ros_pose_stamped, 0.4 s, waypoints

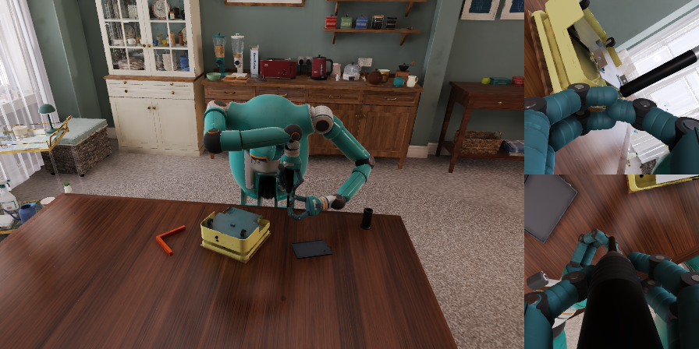R 291 112 224, -2 -1 -100, -50 -87 2, 21, tips 0 -19 146, 12 22 146, -12 17 146. L 291 107 110, 34 -94 -1, -53 -20 82, 0, tips 0 4 129, 12 -3 130, -12 -3 130. Base. Camera 1551 108 922, -89 -8 -46, -9 100 1
right_pose: {position: {x: 0.2912, y: 0.1125, z: 0.2238}, orientation: {x: 0.966, y: -0.259, z: -0.008, w: 0.006}}
right_gripper: {position: 0.0214}
right_thumb: {thumb_x: 0.0000, thumb_y: -0.0193, thumb_z: 0.1455}
right_index: {index_x: 0.0115, index_y: 0.0217, index_z: 0.1462}
right_middle: {middle_x: -0.0115, middle_y: 0.0166, middle_z: 0.1465}
left_pose: {position: {x: 0.2909, y: 0.1072, z: 0.1096}, orientation: {x: 0.706, y: -0.090, z: 0.322, w: 0.625}}
left_gripper: {position: 0.0000}
left_thumb: {thumb_x: 0.0000, thumb_y: 0.0041, thumb_z: 0.1288}
left_index: {index_x: 0.0115, index_y: -0.0032, index_z: 0.1301}
left_middle: {middle_x: -0.0115, middle_y: -0.0030, middle_z: 0.1296}
base: {forward: 0.0000, left: 0.0000, turn_left: 0.000}

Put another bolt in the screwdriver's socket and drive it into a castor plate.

right_pose: {position: {x: 0.2887, y: 0.1105, z: 0.2241}, orientation: {x: 0.985, y: 0.170, z: -0.005, w: 0.009}}
right_gripper: {position: 0.0065}
right_thumb: {thumb_x: 0.0000, thumb_y: 0.0107, thumb_z: 0.1296}
right_index: {index_x: 0.0115, index_y: -0.0077, index_z: 0.1314}
right_middle: {middle_x: -0.0115, middle_y: -0.0033, middle_z: 0.1375}
left_pose: {position: {x: 0.2909, y: 0.1072, z: 0.1106}, orientation: {x: 0.706, y: -0.090, z: 0.322, w: 0.625}}
left_thumb: {thumb_x: 0.0000, thumb_y: -0.0002, thumb_z: 0.1257}
left_index: {index_x: 0.0115, index_y: 0.0004, index_z: 0.1278}
left_middle: {middle_x: -0.0115, middle_y: 0.0008, middle_z: 0.1276}
base: {forward: -0.0001, left: 0.0001, turn_left: 0.000}
